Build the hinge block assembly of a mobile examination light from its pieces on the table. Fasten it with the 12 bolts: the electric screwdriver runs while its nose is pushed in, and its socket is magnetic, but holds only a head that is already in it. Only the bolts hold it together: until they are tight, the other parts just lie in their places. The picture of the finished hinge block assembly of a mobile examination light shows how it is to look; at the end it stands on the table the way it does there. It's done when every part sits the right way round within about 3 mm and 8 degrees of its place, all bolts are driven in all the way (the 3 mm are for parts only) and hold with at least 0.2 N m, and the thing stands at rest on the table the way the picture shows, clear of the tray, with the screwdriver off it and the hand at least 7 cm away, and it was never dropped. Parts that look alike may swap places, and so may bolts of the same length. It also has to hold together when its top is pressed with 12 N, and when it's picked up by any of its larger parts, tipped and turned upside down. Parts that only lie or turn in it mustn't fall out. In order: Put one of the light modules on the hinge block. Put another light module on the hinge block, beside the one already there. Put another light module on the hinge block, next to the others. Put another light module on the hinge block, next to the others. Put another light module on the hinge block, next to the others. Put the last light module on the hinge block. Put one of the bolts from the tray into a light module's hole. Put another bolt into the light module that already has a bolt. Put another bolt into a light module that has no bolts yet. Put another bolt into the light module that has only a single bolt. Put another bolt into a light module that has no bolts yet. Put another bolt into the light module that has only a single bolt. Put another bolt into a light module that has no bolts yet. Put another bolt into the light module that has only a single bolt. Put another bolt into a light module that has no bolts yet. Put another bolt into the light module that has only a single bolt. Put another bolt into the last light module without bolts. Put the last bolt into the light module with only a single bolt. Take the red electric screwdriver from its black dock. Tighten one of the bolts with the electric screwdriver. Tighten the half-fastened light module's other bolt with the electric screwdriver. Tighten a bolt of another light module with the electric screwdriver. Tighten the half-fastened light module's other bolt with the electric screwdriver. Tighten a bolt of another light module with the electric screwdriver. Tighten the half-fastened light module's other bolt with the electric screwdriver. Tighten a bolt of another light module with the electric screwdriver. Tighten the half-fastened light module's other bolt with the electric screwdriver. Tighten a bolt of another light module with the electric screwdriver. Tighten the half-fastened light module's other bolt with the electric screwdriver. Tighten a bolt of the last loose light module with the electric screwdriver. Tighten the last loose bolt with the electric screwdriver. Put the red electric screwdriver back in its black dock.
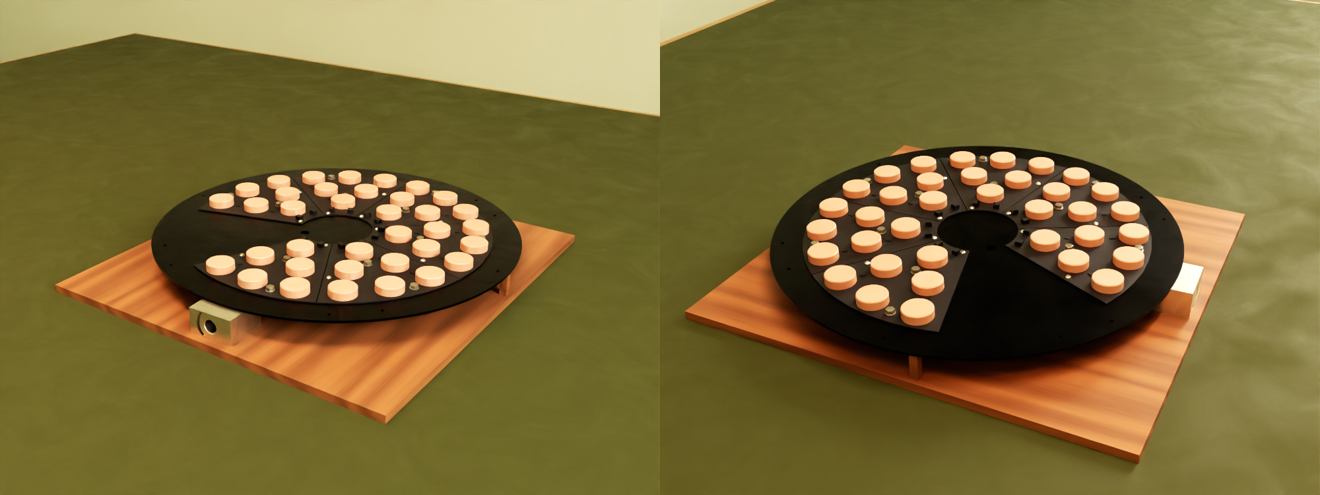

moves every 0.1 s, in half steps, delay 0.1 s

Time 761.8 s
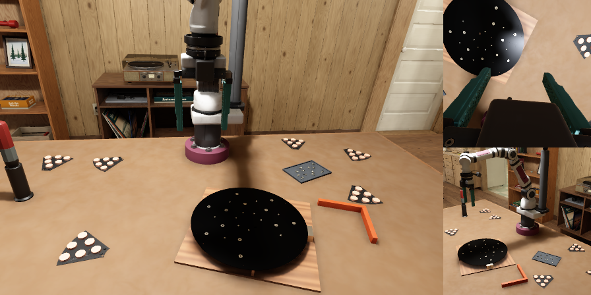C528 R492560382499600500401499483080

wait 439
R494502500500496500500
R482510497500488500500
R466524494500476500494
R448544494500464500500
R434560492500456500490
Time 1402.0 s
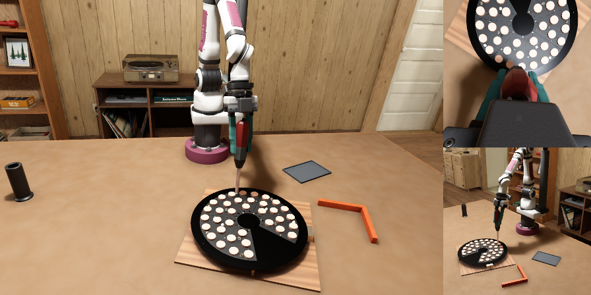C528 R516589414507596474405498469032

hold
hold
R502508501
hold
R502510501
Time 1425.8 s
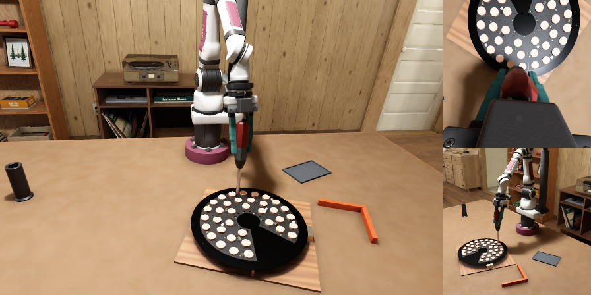C528 R517589414508597476405500470032

hold
hold
hold
hold
hold
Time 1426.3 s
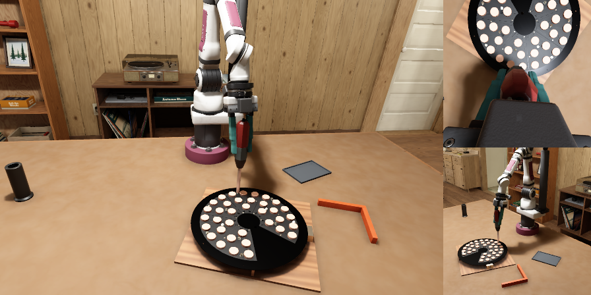C528 R517589414508597476405500470032

hold
hold
hold
hold
hold
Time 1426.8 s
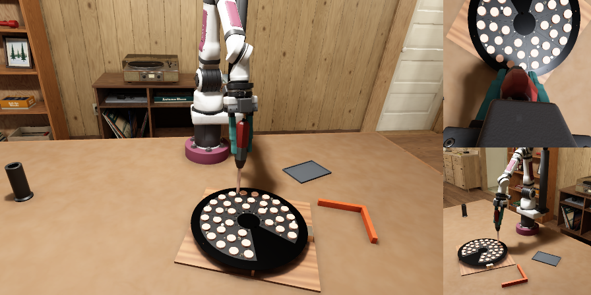C528 R517589414508597476405500470032

R498510499497496501500
R498504499497492501500
R498502499
R498502499499498502500
hold
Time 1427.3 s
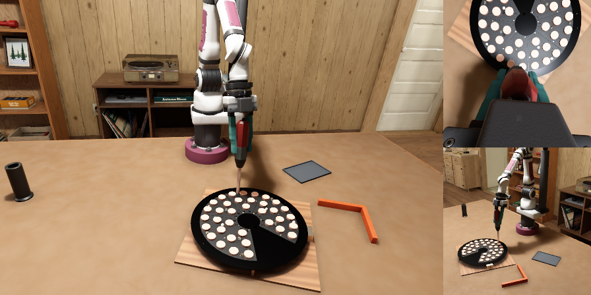C528 R517589414509597476406500467032

hold
R498506499
hold
hold
hold
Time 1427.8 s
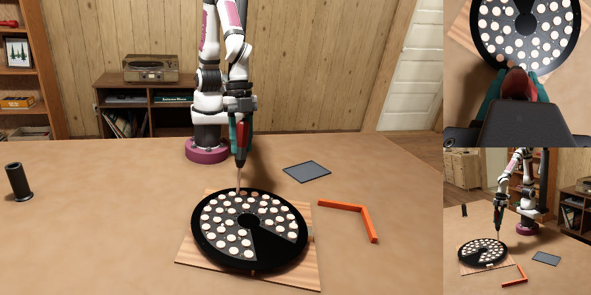C528 R517589414509597476406500466032

hold
hold
hold
R498504499
R498500499
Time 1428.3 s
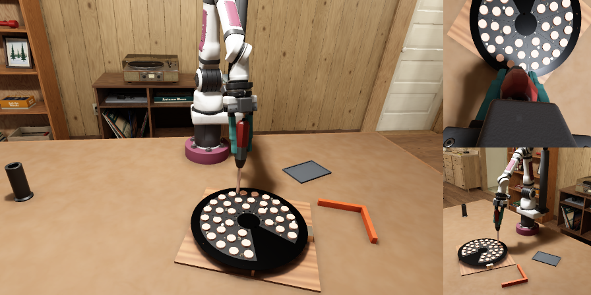C528 R517589414509597476406500466032

R498498499
R498498499
R498498499
hold
hold
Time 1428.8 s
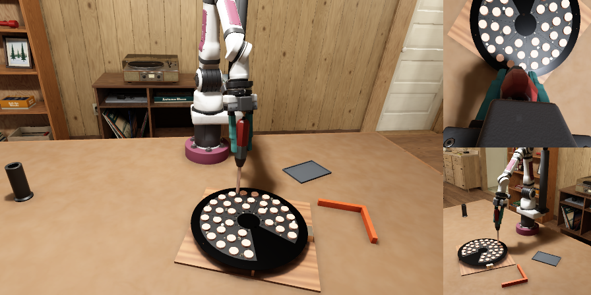C528 R517588414509597476406500466032

hold
hold
hold
hold
hold
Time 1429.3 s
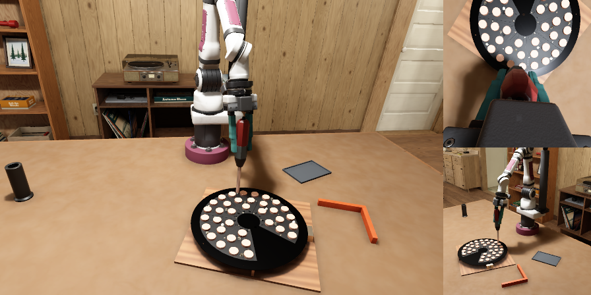C528 R517588414509597476406500466032

hold
R498494499
R498486499
R505484498500502500500
R512486496500506500500
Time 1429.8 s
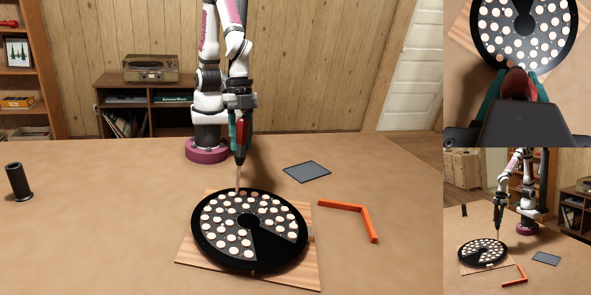C528 R517587414508597475406499467032

R512492496498506499500
hold
R502498501500500500500
hold
hold
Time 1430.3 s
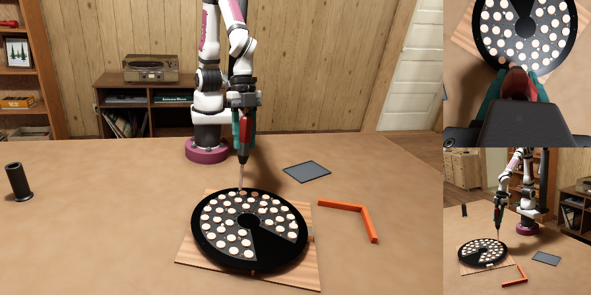C528 R518586413507597475405499469032

hold
hold
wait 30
R496500500
R490504504
R488508504
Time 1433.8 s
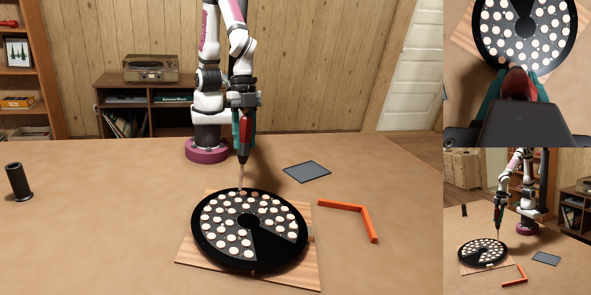C528 R518586413507597475405499469032

R491508501
R496506500
hold
R499502502
R497502501
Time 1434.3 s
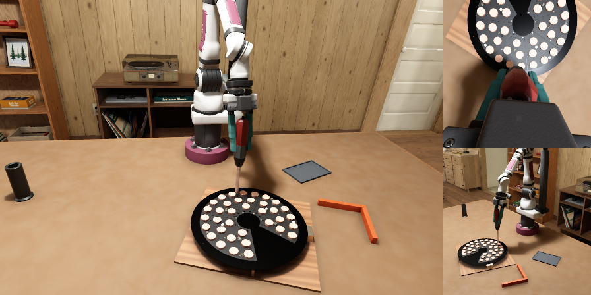C528 R516588414507597475405499469032

R496502500
R494502500
R496500500
R500500500
R504500500
